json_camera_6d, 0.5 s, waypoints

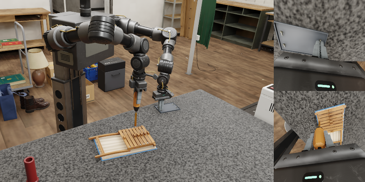R 0 46 1314, -8 90 43, 36 42 -83, 31. L 152 110 1633, -5 90 44, -92 13 -36, 2. Base. Camera 829, 5 -90 -44
{"right": {"position": [0.000, 0.046, 1.314], "rotation": [0.929, -0.091, 0.360, 0.363, 0.425, -0.829], "gripper": 0.031}, "left": {"position": [0.152, 0.110, 1.633], "rotation": [0.380, 0.427, -0.821, -0.924, 0.128, -0.361], "gripper": 0.002}, "base": [0.000, 0.000, 0.000]}

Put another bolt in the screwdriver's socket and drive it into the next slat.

{"right": {"position": [0.003, 0.045, 1.316], "rotation": [0.929, -0.090, 0.360, 0.363, 0.427, -0.828], "gripper": 0.000}, "left": {"position": [0.151, 0.111, 1.634], "rotation": [0.379, 0.428, -0.821, -0.924, 0.126, -0.361], "gripper": 0.003}, "base": [0.000, 0.000, 0.000]}
